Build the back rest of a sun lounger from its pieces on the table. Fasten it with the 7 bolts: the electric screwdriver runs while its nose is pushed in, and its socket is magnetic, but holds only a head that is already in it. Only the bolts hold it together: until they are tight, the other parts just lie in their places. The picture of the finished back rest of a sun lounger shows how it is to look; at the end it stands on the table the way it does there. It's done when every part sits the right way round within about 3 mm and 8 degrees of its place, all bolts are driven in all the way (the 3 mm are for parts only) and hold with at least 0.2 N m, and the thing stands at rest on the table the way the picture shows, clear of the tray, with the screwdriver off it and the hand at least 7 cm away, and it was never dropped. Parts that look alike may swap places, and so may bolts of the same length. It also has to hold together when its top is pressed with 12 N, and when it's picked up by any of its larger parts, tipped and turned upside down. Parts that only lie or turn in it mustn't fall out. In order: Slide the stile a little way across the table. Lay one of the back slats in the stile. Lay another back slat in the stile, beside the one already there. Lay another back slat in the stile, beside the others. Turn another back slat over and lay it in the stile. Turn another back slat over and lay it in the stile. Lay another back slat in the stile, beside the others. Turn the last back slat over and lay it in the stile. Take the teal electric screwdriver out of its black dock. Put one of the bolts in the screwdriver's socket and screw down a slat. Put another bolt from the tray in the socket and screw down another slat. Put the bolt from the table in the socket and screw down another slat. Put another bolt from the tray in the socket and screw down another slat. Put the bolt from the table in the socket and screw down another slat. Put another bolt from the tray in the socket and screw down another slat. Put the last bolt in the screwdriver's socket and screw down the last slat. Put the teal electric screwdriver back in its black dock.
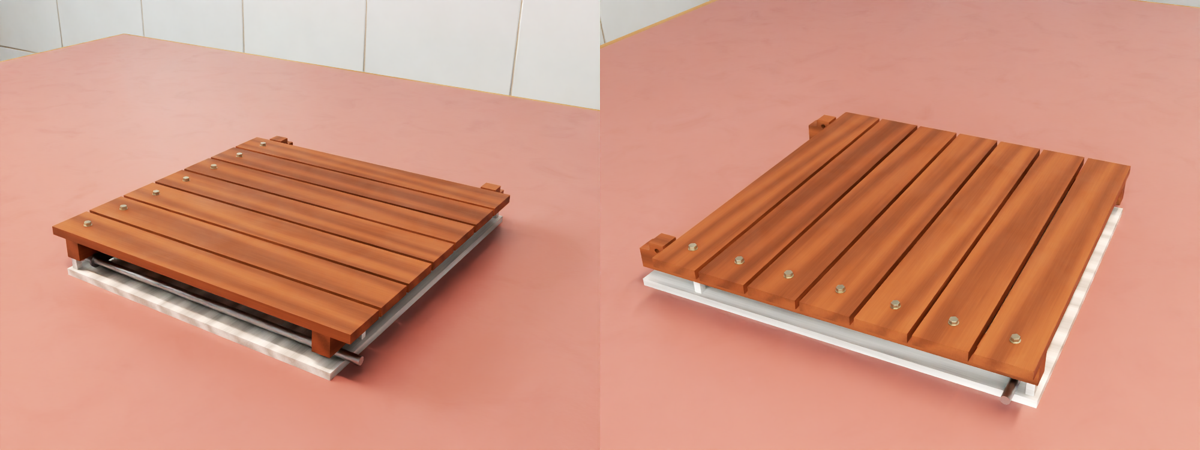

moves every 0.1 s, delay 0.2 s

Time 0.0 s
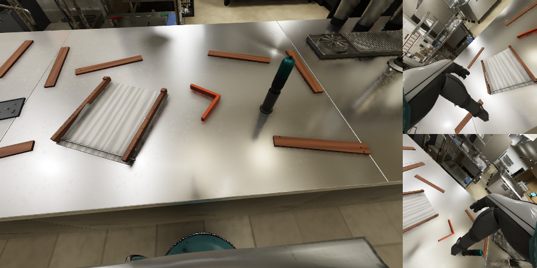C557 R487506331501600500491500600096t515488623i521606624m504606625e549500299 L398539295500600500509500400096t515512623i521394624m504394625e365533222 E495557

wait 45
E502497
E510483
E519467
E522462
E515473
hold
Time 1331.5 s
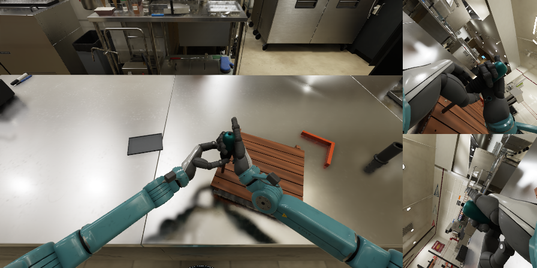C548 R507592329410460516517499598000t566596578i520529579m505525565e596604249 L519611326600493500500500400027t515473624i521430625m504432625e420609253 E500548

R500503500
hold
hold
R501503500 L500501500
L500502500
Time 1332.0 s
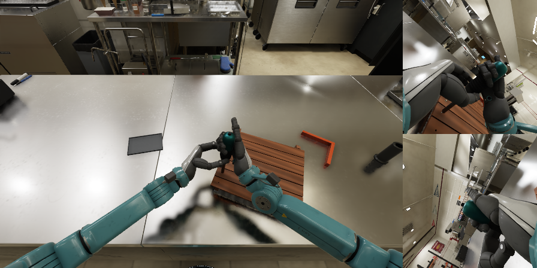C548 R507593329410460516517499598000t566596578i520529579m505525565e596604249 L519611326600493500500500400027t515473624i521430625m504432625e420609253 E500548

hold
hold
hold
R500503500
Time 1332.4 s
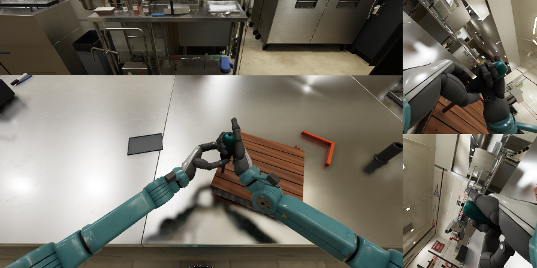C548 R507593329410460516517499598000t566596578i520529579m505525565e596604249 L519611326600493500500500400027t516473624i521430625m504432625e420609253 E500548

hold
hold
R501503500
hold
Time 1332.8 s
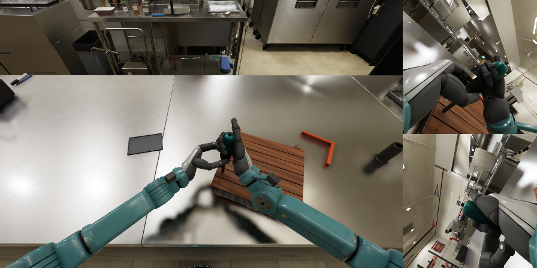C548 R507593329410460516517499598000t566596578i520529579m505525565e596604249 L519612326600493500500500400027t516473624i521430625m504432625e420609253 E500548

hold
R500504500
hold
R501503500
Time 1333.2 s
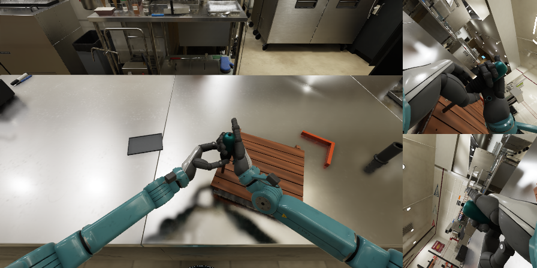C548 R507593329410460516517499598000t566596578i520529579m505525565e596604249 L519612326600493500500500400027t516473624i521430625m504432625e420609253 E500548

hold
L500501500
hold
R500504500
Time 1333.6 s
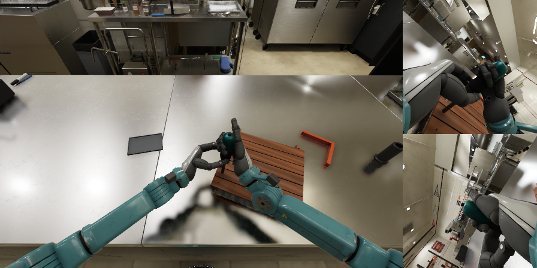C548 R507593329409461516517499598000t566596578i520529579m505525565e596604249 L519612326600493500500500400027t516473624i521430625m504432625e420609253 E500548

L499501500
hold
Lt503466486
L500501500
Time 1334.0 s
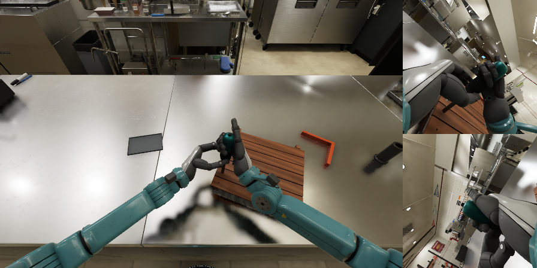C548 R507593329410460516517499598000t566596578i520529579m505525565e596604249 L519612326600493500500500400027t516473624i521430625m504432625e420609253 E500548

hold
hold
hold
R501503500 L500501500
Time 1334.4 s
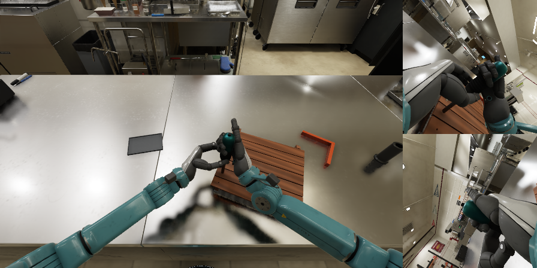C548 R507594329409460516517499598000t566596578i520529579m505525565e596604249 L519612326600493500500500400027t516473624i521430625m504432625e420609252 E500548

hold
hold
L499501500
R500504500
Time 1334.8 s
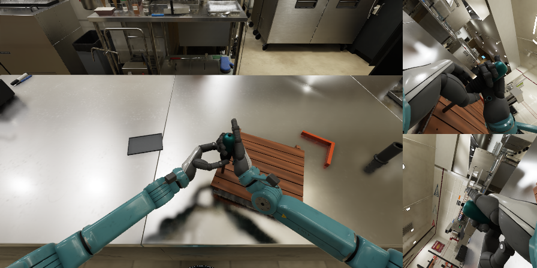C548 R507594329410460516517499598000t566596578i520529579m505525565e596604249 L519612326600493500500500400027t516473624i521430625m504432625e420609252 E500548

hold
R501503500 L500501500
L500501500
hold
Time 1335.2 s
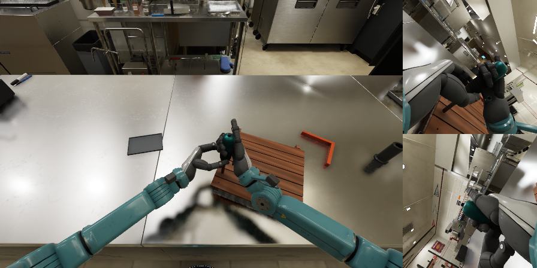C548 R507594328409461516517499598000t566596578i520529579m505525565e596604249 L519612326600493500500500400027t515473624i521430625m504432625e420609252 E500548

hold
R501503501
hold
R501503500 L499501500
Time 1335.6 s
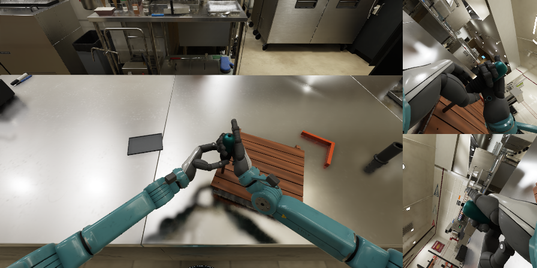C548 R507594328409460516517499598000t566596578i520529579m505525565e596604249 L519612326600493500500500400027t516473624i521430625m504432625e420609252 E500548

hold
hold
hold
R501503501
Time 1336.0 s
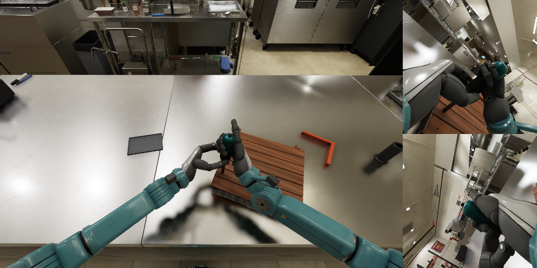C548 R507594328409460516517499598000t566596578i520529579m505525565e596604249 L519613326600493500500500400027t516473624i521430625m504432625e420609252 E500548

L500501501
R501503500 Li499525491
L499501500
hold
